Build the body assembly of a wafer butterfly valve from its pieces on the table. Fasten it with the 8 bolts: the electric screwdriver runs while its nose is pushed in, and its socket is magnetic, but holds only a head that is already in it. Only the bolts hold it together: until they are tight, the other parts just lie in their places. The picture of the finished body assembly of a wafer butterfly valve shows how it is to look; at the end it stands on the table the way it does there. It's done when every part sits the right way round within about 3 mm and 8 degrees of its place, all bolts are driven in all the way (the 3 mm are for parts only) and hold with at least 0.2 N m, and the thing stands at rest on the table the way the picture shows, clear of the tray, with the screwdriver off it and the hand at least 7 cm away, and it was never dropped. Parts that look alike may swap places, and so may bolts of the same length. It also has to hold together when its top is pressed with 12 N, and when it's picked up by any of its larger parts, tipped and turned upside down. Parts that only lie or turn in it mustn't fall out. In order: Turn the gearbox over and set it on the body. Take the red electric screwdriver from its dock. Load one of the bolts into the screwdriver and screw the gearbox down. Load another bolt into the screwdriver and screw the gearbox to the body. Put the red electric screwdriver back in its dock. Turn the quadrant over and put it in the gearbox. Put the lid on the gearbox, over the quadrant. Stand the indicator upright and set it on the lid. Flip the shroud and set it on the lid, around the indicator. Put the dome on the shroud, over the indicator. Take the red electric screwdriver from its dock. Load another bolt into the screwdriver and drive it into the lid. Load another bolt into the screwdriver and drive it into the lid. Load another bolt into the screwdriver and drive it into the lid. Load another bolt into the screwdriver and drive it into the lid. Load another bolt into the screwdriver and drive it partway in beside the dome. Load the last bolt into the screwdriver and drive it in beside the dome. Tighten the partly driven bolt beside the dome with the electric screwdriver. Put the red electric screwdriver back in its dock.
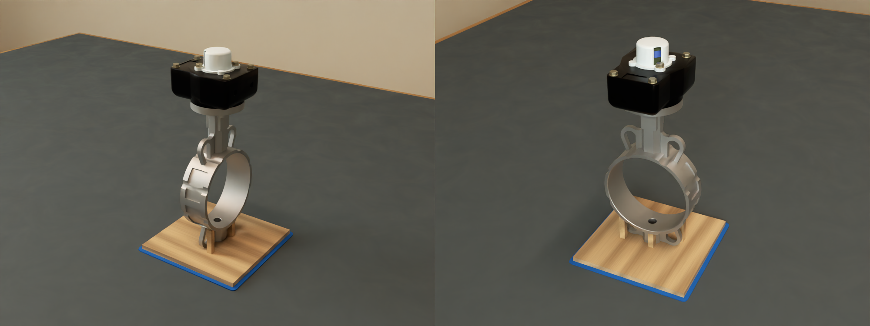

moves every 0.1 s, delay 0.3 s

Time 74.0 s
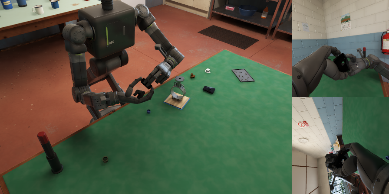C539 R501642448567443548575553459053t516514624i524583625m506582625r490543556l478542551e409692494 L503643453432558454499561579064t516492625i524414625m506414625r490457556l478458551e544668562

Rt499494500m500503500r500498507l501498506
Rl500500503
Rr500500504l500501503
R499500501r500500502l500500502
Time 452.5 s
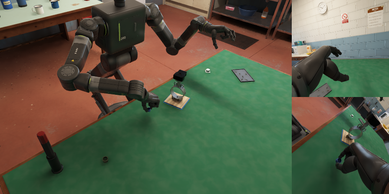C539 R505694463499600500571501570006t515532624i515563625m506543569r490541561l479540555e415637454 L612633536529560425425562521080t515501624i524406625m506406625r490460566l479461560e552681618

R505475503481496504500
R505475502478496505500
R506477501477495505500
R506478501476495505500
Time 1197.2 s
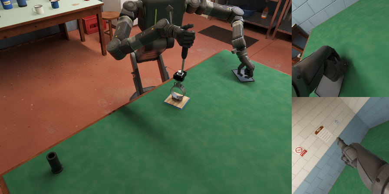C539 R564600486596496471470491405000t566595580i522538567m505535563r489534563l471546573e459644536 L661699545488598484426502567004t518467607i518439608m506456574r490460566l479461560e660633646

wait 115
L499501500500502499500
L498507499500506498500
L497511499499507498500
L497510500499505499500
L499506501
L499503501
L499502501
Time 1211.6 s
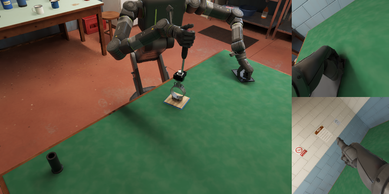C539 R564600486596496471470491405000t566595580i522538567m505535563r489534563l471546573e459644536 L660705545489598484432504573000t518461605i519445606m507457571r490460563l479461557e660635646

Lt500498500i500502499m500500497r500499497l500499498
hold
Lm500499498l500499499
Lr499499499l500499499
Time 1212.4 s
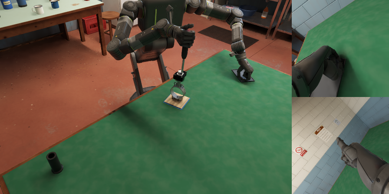C539 R564600486596496471470491405000t566595580i522538567m505535563r489534563l471546573e459644536 L660705545489598484432504573000t518460605i519446607m507456565r490459558l478459553e660635646

L503500504
L503500504
L503500503
L502499503i500502499
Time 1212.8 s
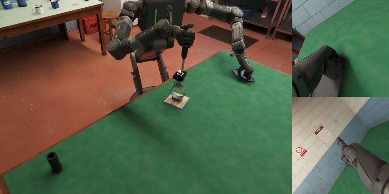C539 R564600486596496471470491405000t566595580i522538567m505535563r489534563l471546573e459644536 L662705546489598484432504573000t518460605i519446607m507456565r490458557l478459552e660635646

L501499502
hold
hold
hold
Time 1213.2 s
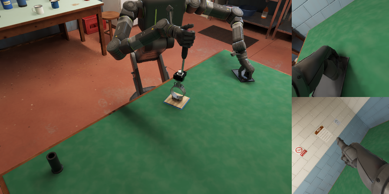C539 R564600486596496471470491405000t566595580i522538567m505535563r489534563l471546573e459644536 L663706547489598484432504573000t518459605i519446607m507456565r490458557l478459552e660634647

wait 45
Li500502500
L499498501i500501500r500500501
L499497501m500500501l500500501
L500496501m500500502r500501502
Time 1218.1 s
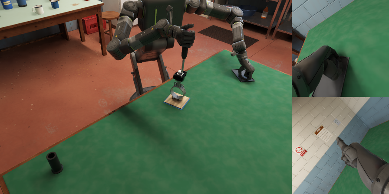C539 R564600486596496471470491405000t566595580i522538567m505535563r489534563l471546573e459644536 L663706547489598484432504573000t518459605i519446607m507456565r490458557l478459552e660634647

L500495500l501501501
L499495500l501501501
L499495501500498500500t500499500m500500501r500500501
L499495503500494500500l500500501
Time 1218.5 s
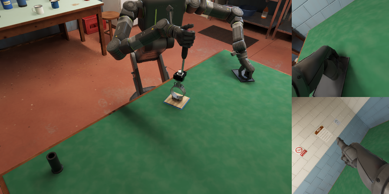C539 R564600486596496471470491405000t566595580i522538567m505535563r489534563l471546573e459644536 L663705547489598484432504573000t518459605i519446607m507456566r490458559l478459553e660634648

L500496505500488500500m500500501
L500498506500482500500
L500499506500479500500m500500501r500500501
L499499506500478500500
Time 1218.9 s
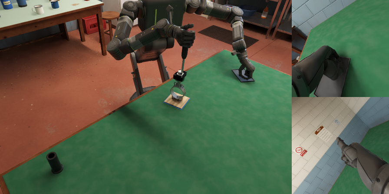C539 R564600486596496471470491405000t566595580i522538567m505535563r489534563l471546573e459644536 L663704547490598484428504569000t518459605i519446607m507456567r490459560l479460554e660634648

L499499506500477500500
L499499505500477500500
L499499505500477500500
L499499505501477500500e496509484
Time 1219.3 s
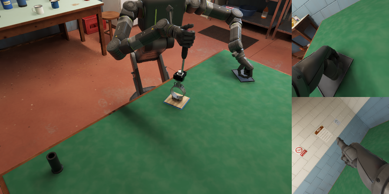C539 R564600486596496471470491405000t566595580i522538567m505535563r489534563l471546573e459644536 L664704550495598481411504545000t518459605i519446607m507456568r490459561l478460555e659636646

L499498505501477500500
L499498504500477499500
L499499504500478499500
L499499504500478500500
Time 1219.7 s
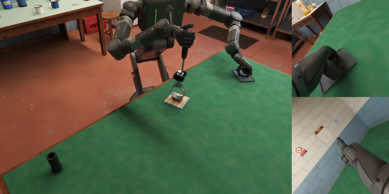C539 R564600486596496471470491405000t566595580i522538567m505535563r489534563l471546573e459644536 L664704552501598481401503514000t518459605i519446607m507456568r490459561l478460555e658640641

L499498504500477500500
L499499505501477500500
L499499504501478500500e493507481
L500499504500477500500
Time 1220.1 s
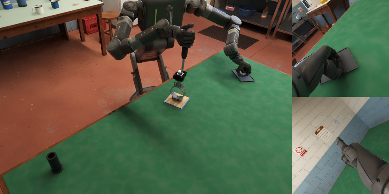C539 R564600486596496471470491405000t566595580i522538567m505535563r489534563l471546573e459644536 L664704553507598481402503482000t518459605i519446607m507456568r490459561l478460555e655645634

L500499505500478500500
L500498505500479500500
L500498505501483499500
L500499504501487499500
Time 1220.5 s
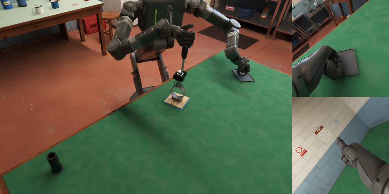C539 R564600486596496471470491405000t566595580i522538567m505535563r489534563l471546573e459644536 L665704555512598485412503452000t518459605i519446607m507456568r490459561l478460555e652648627

L500500503500491500500
L499501502
L500502501
L499502500
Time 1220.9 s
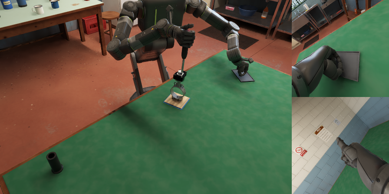C539 R564600486596496471470491405000t566595580i522538567m505535563r489534563l471546573e459644536 L665704557516598489425504434000t518459605i519446607m507456568r490459561l478460555e650651623

L499501500
hold
L499499501
L499499501t500499500i500501500
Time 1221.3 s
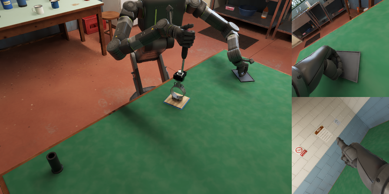C539 R564600486596496471470491405000t566595580i522538567m505535563r489534563l471546573e459644536 L665705557515598489427504432000t518459605i519446607m507456568r490459561l478460555e649652622

Lt500501500i500499500
Lt500502500i500498500
Lt500503500i500497500
Lt500504500i499497500m500500502r500500502l500500501
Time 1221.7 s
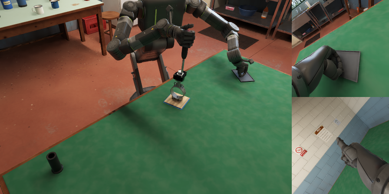C539 R564600486596496471470491405000t566595580i522538567m505535563r489534563l471546573e459644536 L665705557515598489427504432000t518459605i519446607m507456568r490459561l478460555e649652622

Lt500503501r500501503l500500502
Li500498501m500501504
Lt500503501i500497501r500501503l500500502
Lt500504500m500500503
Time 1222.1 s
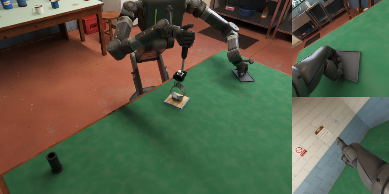C539 R564600486596496471470491405000t566595580i522538567m505535563r489534563l471546573e459644536 L665705557515598489427504432000t518463605i519443607m507456569r490459562l478460555e649652622

Ll501501502
Lt500503501
Lt500502501l500501501
hold
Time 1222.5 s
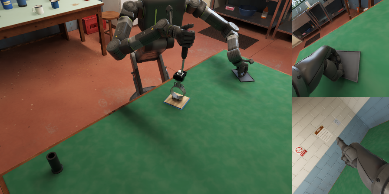C539 R564600486596496471470491405000t566595580i522538567m505535563r489534563l471546573e459644536 L665705557515598489427504432002t518466606i518440608m507456573r490460565l478460557e649652622

hold
hold
hold
hold
Lt500500501
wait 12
Lt499500500
L500498501
L499493501500502500500
L499487501500507500500
L500488501500516500500t501500500
L501492501500526500500m499500501l501500501
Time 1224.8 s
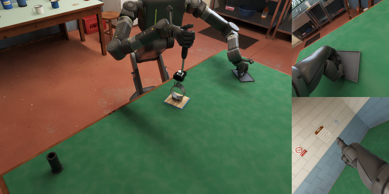C539 R564600486596496471470491405000t566595580i522538567m505535563r489534563l471546573e459644536 L665705557515598489427504432004t517467606i518440608m507456573r490460565l478461559e649652622

L500496501500531500500e514483527
L500496501500534500500r500500501
L500496501500535500500
L500497502500534500500
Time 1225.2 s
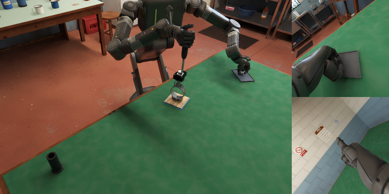C539 R564600486596496471470491405000t566595580i522538567m505535563r489534563l471546573e459644536 L665701557512598485411504454004t518467606i518440608m506456573r490460565l479461559e652649627

L500496501500534500500
L501496500500534500500
L501496500500535501500
L500496500499535501500
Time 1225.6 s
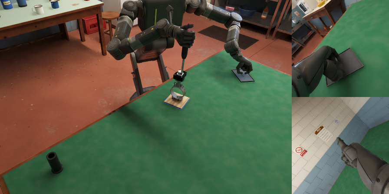C539 R564600486596496471470491405000t566595580i522538567m505535563r489534563l471546573e459644536 L665701557504598482400504500004t518467606i519439608m506456574r490460566l479461560e657641639

L500496501499534501500
L501497500500534501500
L501497500500534501500
L501496499500534501500
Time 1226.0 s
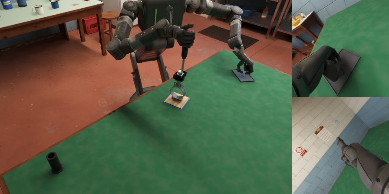C539 R564600486596496471470491405000t566595580i522538567m505535563r489534563l471546573e459644536 L665700557494598483412503547004t518467606i519439608m506456574r490460566l479461560e660633651

L501496499499532500500
L501496499499529500500
L501497499499528500500
L501497499500528500500
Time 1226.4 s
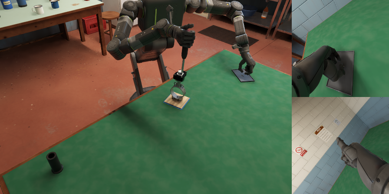C539 R564600486596496471470491405000t566595580i522538567m505535563r489534563l471546573e459644536 L665699556486598489444502583004t518467606i519439608m506456574r490460566l479461560e661627657

L500497498500529500500
L500497498500532500500
L500497498500534500500
L499497499500535501500e499513474
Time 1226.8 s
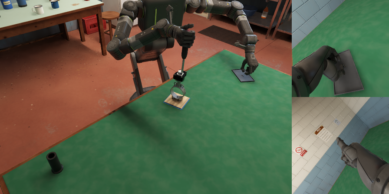C539 R564600486596496471470491405000t566595580i522538567m505535563r489534563l471546573e459644536 L666699556483598495480502598004t518467606i519439608m506456574r490460566l479461560e661626656

L499496498500535501500
L500496498499532500500
L499498498499528500500
L499499499500524500500
